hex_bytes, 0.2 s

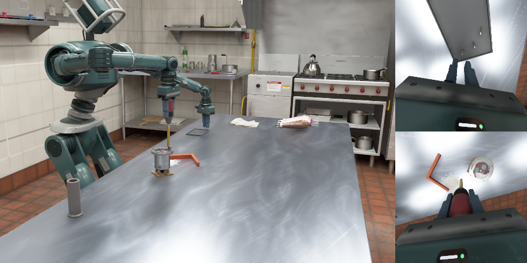R -116 317 1608, 0 100 -1, -43 0 -90, 36. L 58 519 2301, 3 100 2, -64 1 77, 17. Base. Camera 553, 0 24 97, 100 -1 0

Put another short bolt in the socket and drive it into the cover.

800800800800800800FFF8247FB8157EF6D47E4E43800800800
